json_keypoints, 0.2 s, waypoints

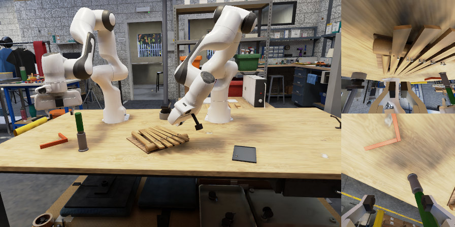R 521 -441 179, 1 0 -100, -56 83 0, 80. L 455 125 110, -32 -46 -83, 82 -57 0, 8. Camera 1460 198 436, -96 -11 -26, -10 99 -4
{"right": {"points": [520.1, -441.0, 298.7, 549.0, -482.0, 178.9, 492.9, -399.7, 178.6]}, "left": {"points": [494.0, 180.2, 209.0, 467.1, 116.6, 109.9, 443.7, 132.8, 109.9]}}

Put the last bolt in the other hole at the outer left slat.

{"right": {"points": [520.1, -441.7, 298.7, 549.0, -482.2, 178.7, 492.9, -399.9, 178.8]}, "left": {"points": [494.4, 180.7, 208.8, 468.0, 116.7, 109.7, 443.8, 133.0, 109.9]}}
